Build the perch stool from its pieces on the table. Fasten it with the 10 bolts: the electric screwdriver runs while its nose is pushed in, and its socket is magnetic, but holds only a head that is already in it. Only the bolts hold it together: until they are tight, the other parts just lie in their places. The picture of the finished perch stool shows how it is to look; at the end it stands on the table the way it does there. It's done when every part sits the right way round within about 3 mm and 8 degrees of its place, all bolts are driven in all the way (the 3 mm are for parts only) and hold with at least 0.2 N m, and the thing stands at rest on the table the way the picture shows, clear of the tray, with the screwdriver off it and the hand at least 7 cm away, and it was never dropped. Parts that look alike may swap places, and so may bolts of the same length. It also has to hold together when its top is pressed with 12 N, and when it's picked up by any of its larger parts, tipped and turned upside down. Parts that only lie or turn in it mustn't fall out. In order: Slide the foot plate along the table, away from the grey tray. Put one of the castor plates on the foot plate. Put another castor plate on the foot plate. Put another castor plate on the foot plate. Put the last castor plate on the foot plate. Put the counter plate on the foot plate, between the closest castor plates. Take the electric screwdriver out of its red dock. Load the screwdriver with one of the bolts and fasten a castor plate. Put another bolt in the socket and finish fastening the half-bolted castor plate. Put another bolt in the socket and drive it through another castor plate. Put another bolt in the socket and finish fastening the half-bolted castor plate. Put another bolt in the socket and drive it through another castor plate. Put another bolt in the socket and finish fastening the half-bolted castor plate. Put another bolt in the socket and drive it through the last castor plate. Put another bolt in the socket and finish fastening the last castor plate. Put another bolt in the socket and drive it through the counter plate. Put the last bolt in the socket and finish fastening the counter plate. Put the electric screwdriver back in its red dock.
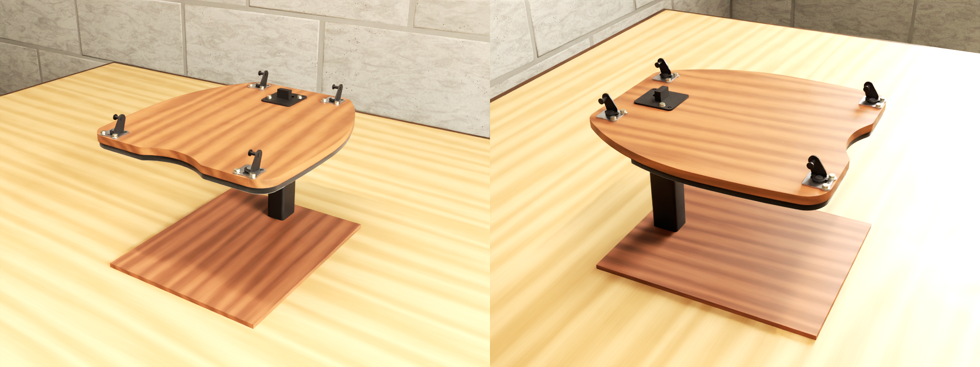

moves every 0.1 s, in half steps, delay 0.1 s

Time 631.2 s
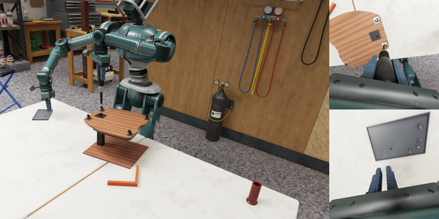C525 R334689621507600496483505598012e338600690 L428611569501600499439501579035e501567561

R470520517506530510500 L510504494
R481512510503518506500e497498496 L506502497
R490506506
hold
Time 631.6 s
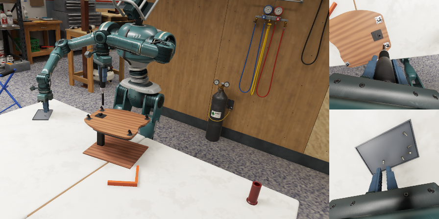C525 R329693625500600500502500600012e338601689 L430613568501600499439501579035e504568561

hold
hold
hold
hold
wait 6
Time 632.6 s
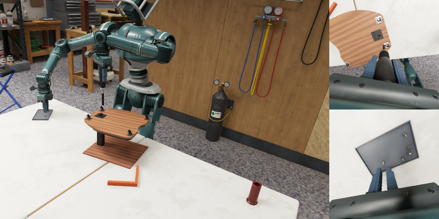C525 R328693625500600500502500600012e338601689 L430612568501600499439501579035e504568561

hold
hold
hold
hold
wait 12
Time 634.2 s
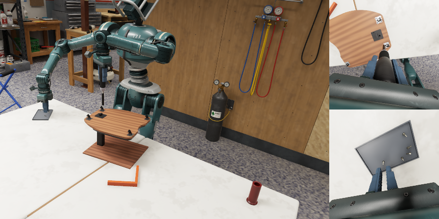C525 R328693625500600500502500600012e338601689 L430612568501600499439501579035e504568561

hold
hold
hold
hold
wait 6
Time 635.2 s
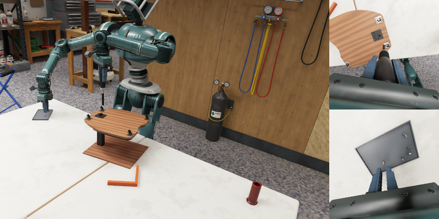C525 R328693625500600500502500600012e338601689 L430612568501600499439501579035e504568561

hold
hold
hold
hold
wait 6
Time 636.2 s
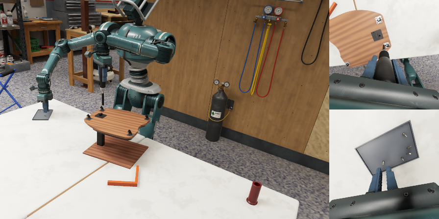C525 R328693625500600500502500600012e338601689 L430612568501600499439501579035e504568561

hold
hold
hold
hold
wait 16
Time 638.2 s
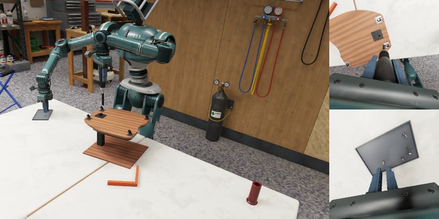C525 R328693625500600500502500600012e338601689 L430612568501600499439501579035e504568561

hold
hold
hold
hold
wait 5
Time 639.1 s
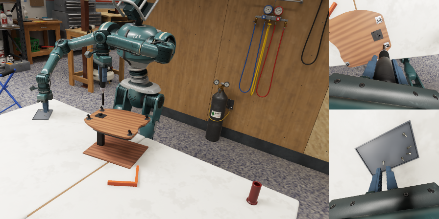C525 R328693625500600500502500600012e338601689 L430612568501600499439501579035e504568561

hold
hold
hold
hold
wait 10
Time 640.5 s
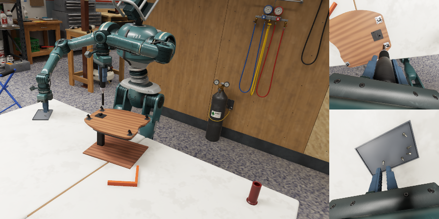C525 R328693625500600500502500600012e338601689 L430612568501600499439501579035e504568561

hold
hold
hold
hold
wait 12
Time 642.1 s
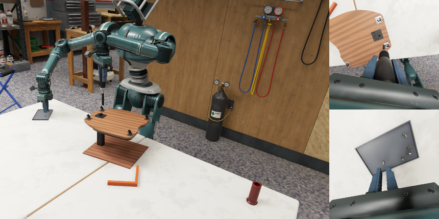C525 R328693625500600500502500600012e338601689 L430612568501600499439501579035e504568561

hold
hold
hold
hold
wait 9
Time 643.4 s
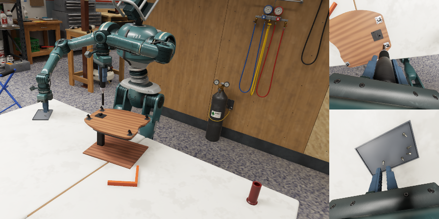C525 R328693625500600500502500600012e338601689 L430612568501600499439501579035e504568561

hold
hold
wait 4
L501502498
L501506498
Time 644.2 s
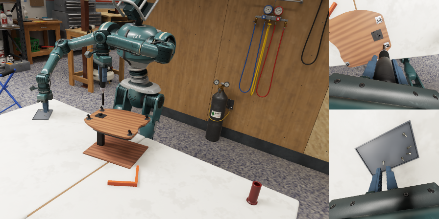C525 R328693625500600500502500600012e338601689 L430612568501600499439501579035e504568561

L503510499
L502514501
L502518501
L501520503
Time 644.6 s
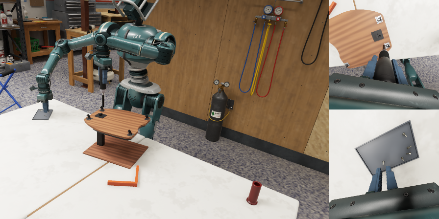C525 R328693625500600500502500600012e338601689 L430615568501600499439501579035e504570560

L499518502
L499514502
L497510501
L496506503
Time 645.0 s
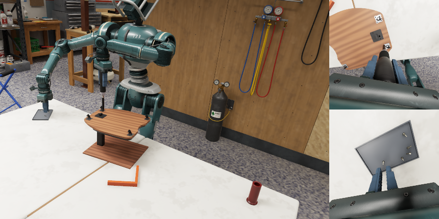C525 R328693625500600500502500600012e338601689 L430619568501600499439501579035e504572560

L495502502
L495502502
L497502498
L500500496
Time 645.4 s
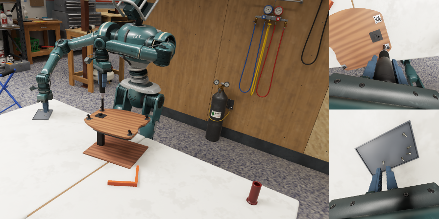C525 R328693625500600500502500600012e338601689 L429620568501600499439501579035e503572560

L504496497
L505496498
L503496502
L500498504
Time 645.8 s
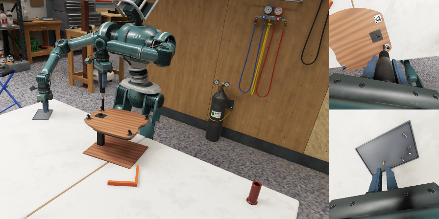C525 R328693625500600500502500600012e338601689 L430620568501600500439501579035e504572560

hold
L498500499
hold
hold
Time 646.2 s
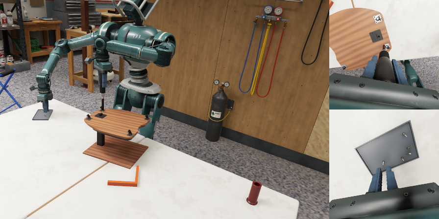C525 R328693625500600500502500600012e338601689 L430620568501600499439501579035e504572560

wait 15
L500500500
R498504499 L500506500
R497510501 L500510500
R500518500500502500500 L500512500
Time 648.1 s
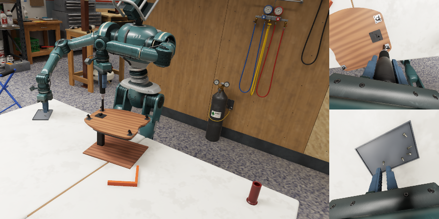C525 R328694625500600500502500600012e338601689 L430621568501600499439501579035e504573560

R503522499 L500514500
R504524497500502500500 L500512500
R503522499 L501510498
R502520501
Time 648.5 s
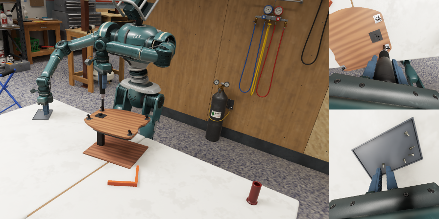C525 R329698624500600500503500600012e339603688 L430622568501600499439501579035e504573560

R500516500
R501512498
R501508498 L500508500
hold
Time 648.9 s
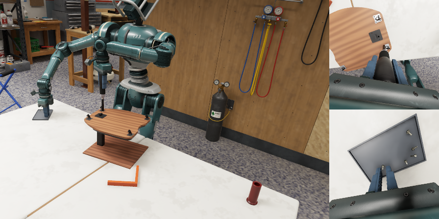C525 R329701625500600500504500600012e340605687 L430622568501600499439501579035e504573560

hold
hold
R500502500500502500488
hold
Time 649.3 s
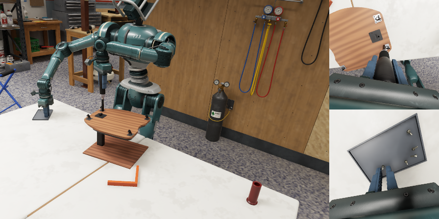C525 R329701625500600500504500600012e340605687 L430622568501600499439501579035e504573560

hold
hold
hold
L500510500
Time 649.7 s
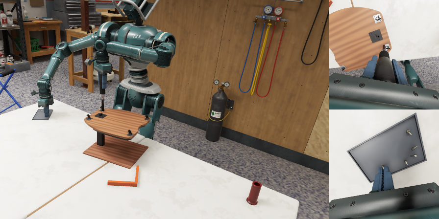C525 R329701625500600500504500600002e340605687 L430622568501600499439501579035e504573560

hold
hold
hold
hold
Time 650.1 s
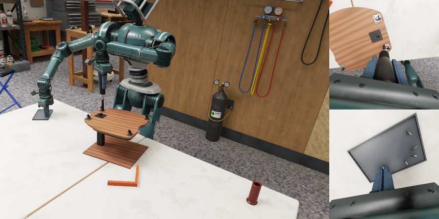C525 R329701625500600500504500600002e340605687 L430622568501600499439501579035e504573560

R501498498 L498510499
R501486498
R500472500 L500508500
R500464500
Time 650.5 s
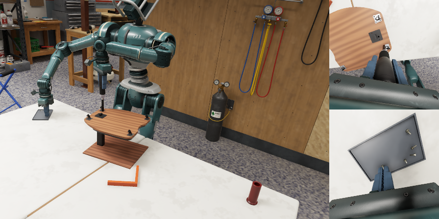C525 R329700625500600500504500600002e340605687 L430622568501600499439502579035e504573560

R500466500 L501508498
R499472497
R499482497
R498490499
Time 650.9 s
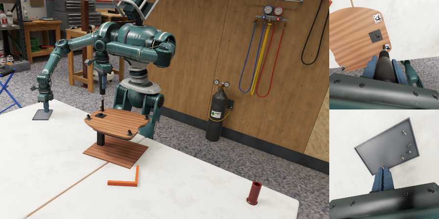C525 R329693624500600500504500600002e338602689 L430622568501600499439501579035e504573560

hold
hold
L500508500
hold
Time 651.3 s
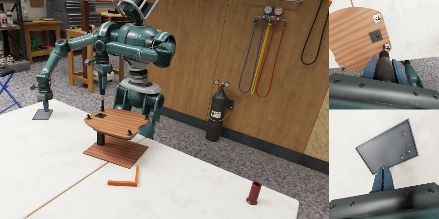C525 R329692625500600500504500600002e338601690 L430622568501600499439501579035e504573560

hold
hold
L500508500
hold
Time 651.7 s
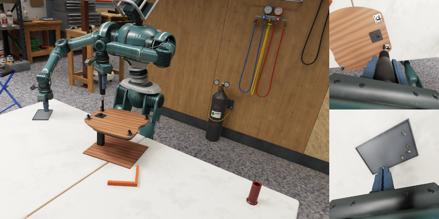C525 R329692625500600500504500600002e338601690 L430622568501600499438501579035e504573560

L501508498
hold
hold
L500510500
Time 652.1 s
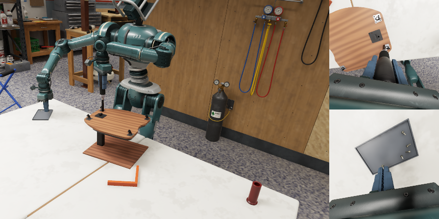C525 R329692625500600500504500600002e338601690 L430622568501600499439501579035e504573560

hold
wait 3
L501506498
L501496498
L500482500e502484501
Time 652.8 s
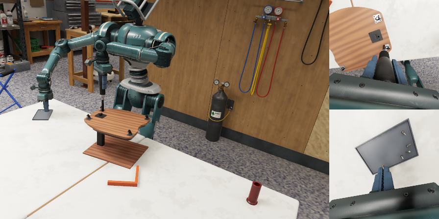C525 R329692625500600500504500600002e338601690 L430622568501600499439501579035e504573560

L500470500
L500456500
L500458500
L498466499
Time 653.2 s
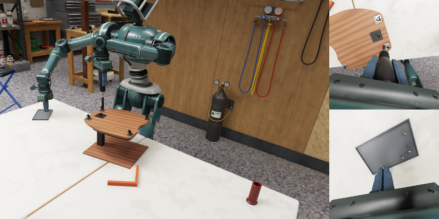C525 R329692624500600500504500600002e338601690 L430617568501600499439501579035e504570560

L498474499
L499482502
L501490503
hold
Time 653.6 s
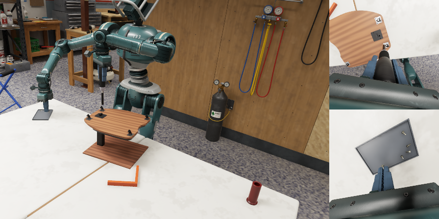C525 R329692624500600500504500600002e338601690 L430611568501600499439501579035e503567561

hold
hold
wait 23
R506498497499492497500 L497496501
R517492491495480493500 L491494504
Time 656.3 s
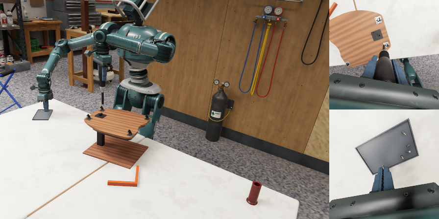C525 R329692624500600500504500600002e338601690 L430611568501600499439501579035e503567561

R531486481490466485500 L486490508
R545482472486452481500 L483488511500498500500
R556478465479440477500 L480484512
R565472461472432476500 L475484511500498500500
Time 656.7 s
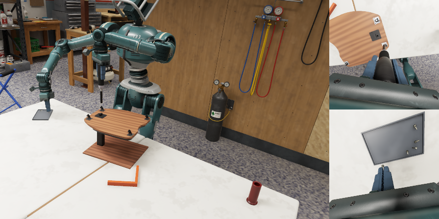C525 R335690621510599495482507598002e338601690 L427610570501600499438501579035e501567561

R565468461467428477500 L469482515500498500500
R567466462462426479500 L464482519500496500500
R567466462456428480500e503506499 L461484522499496502500
R570464461453430481500 L459488525499496502500
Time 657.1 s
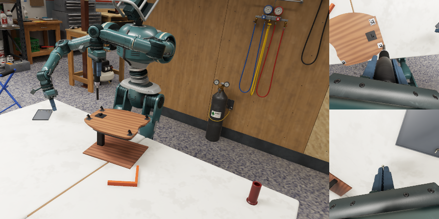C525 R349684613532593484440533573002e338603691 L421607573501600499437501577035e494564563

R568462460450434484500 L459492525500496500500
R567464462446436486500 L457500524500496500500
R565462461441440488500 L457504520
R564462462437442490500 L461508517500498500500
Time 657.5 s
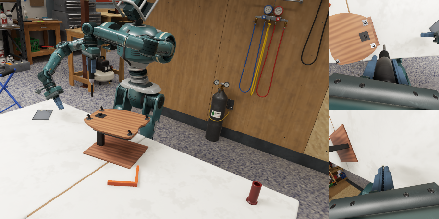C525 R363676605553580473422559521002e339606690 L412605578501600499434501576035e485563565

R564462462434446491500 L465512517500496500500
R565460465432450494500 L470514517
R567460466429454495500 L472514517500498500500
R568460464424458497500 L473514515500498500500
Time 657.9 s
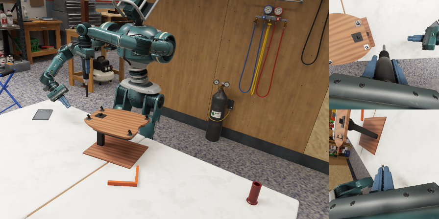C525 R376668597570561464429560463002e343612688 L405608581501600499433502574035e477564568

R562464466429464497500 L477514512
R555466467432470499500 L481512510499498502500
R549470470438476500500 L485510510
R542476473447482500500 L486508508500498500500
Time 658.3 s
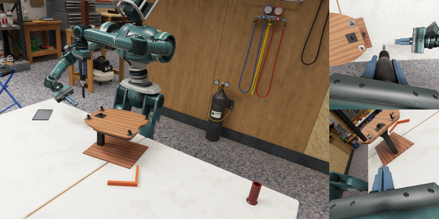C525 R389660590582539459446530422002e348621686 L400611584501600499432502573035e473565570

R531480481459488500500 L489506508
R521486487470492500500 L491504504
R513492493479496500500 L495504502
hold
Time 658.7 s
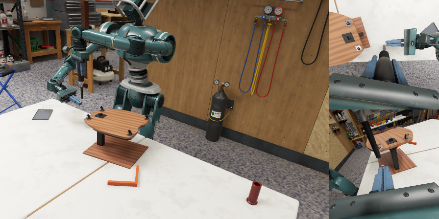C525 R396656585586526457455504411002e353626683 L397613585501600499431502573035e470566572

hold
hold
hold
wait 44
L500504500
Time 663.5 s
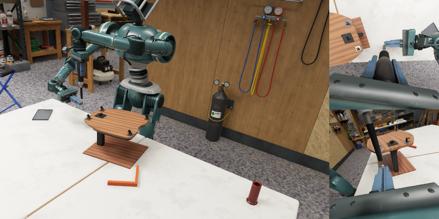C525 R397655585587524456455500411002e354627683 L397613585501600499431502573035e470566572

L500508500
L501512498
R501498498 L501512498
L499510502
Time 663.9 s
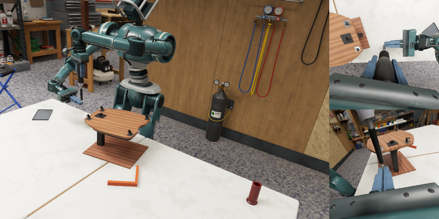C525 R397655585587524456455500411002e354627683 L397616585501600499431502573035e470567571

L496506503
L495502502
L495500502
L498498499
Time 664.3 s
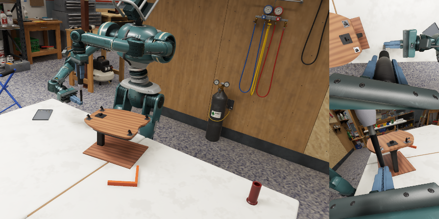C525 R397655585587524456455500411002e354627683 L396617585502600499431502573035e469568572

L501498498
R502500501 L504498500
L503500502
L500500504
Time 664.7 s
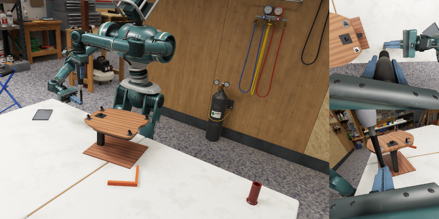C525 R397655585587524456455500411002e354627683 L397617585501600499431501573035e470568572

hold
hold
hold
hold
L500500500
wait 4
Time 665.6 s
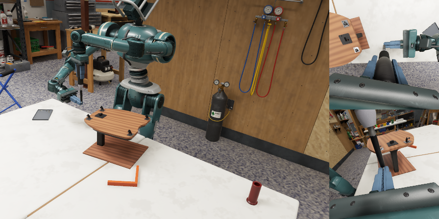C525 R397655585587524456455500411002e354627683 L396617585501600499431502573035e470568572

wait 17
R500498500500500500514
R500500500500500500510
L500498500
hold
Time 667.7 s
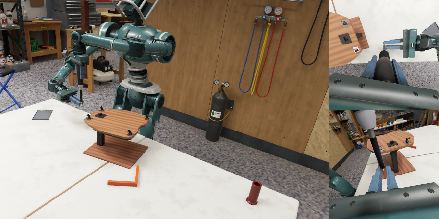C525 R397655585587524456455500411012e353627683 L396618585501600499431502573035e470568572

hold
R490500506 L500492500
R473496515 L503484499
R451500530507500504500 L505476498
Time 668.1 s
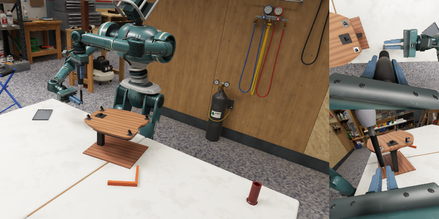C525 R396655586587524456455500411012e353627683 L396617585501600499431501573035e470568572

R433512543517500510500 L510470499
R423526556532498516500 L516468495
R417538566546500523500 L526468490
R418544569552502529500 L536470485
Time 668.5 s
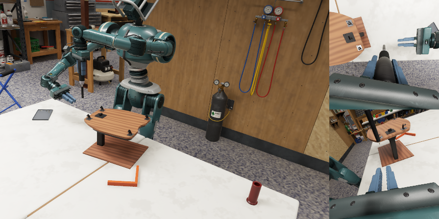C525 R382658595584538462455511411012e348621688 L399611585501600499431502573035e471565571

R422546571555504533500 L544470483
R423546569555508537500 L549474482
R426546564554512539500 L552480481
R427548562553514541500 L554488482
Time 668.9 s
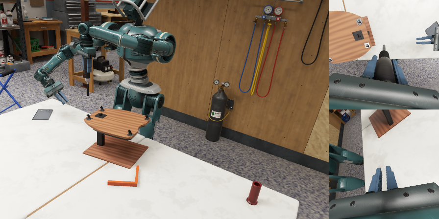C525 R365668610569569480445532423012e342611692 L408606581501600499431501573035e480563567

R427550562552514543500 L554496482502500501500
R425548561548516545500 L552506481
R421546564545520548500 L549512482
R418542565542520548500 L544516486
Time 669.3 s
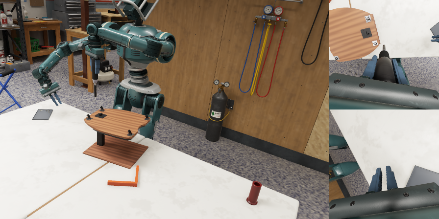C525 R349678623543590502426536443012e339606692 L419606577500600500431500573035e491564563

R417540564538520551500e496486491 L536516488
R418540562534520551500 L532514488
R426536559528520548500 L528512490
R435530555523516540500 L524510493
